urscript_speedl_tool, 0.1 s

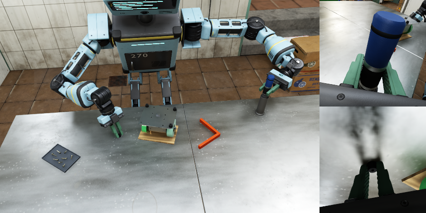R -225 931 828, 30 91 -30, 72 0 70, 15. L 484 795 965, -80 26 -55, -57 -1 82, 31. Base. Camera 948, -2 67 74, 100 3 0

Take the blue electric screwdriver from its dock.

speedl(in_tool([0.000, 0.000, 0.000, 0.00, 0.00, 0.00]), a=5) # right
rq_move(255) # right
speedl(in_tool([0.000, 0.000, 0.000, 0.00, 0.00, 0.00]), a=5) # left
rq_move(254) # left
set_base([0.000, 0.000, 0.00])
